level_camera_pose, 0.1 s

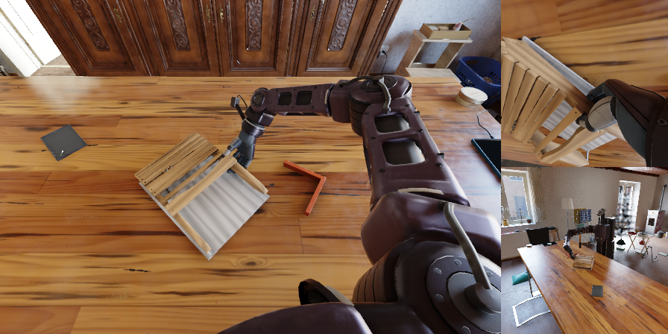R -78 488 380, -73 26 -63, 20 97 16, 7, tips 14 31 103, 17 53 106, 3 49 105, -11 56 102, -23 68 92. Base. Head -24 53. Camera 551, 0 80 60, 100 0 0
R481622345427526437520597516007t500500500i500500500m500500500r500500500l500500500 B500500500 E500500

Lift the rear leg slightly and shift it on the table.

R480620345427529438522596519000t499504499i500492497m500499499r500499500
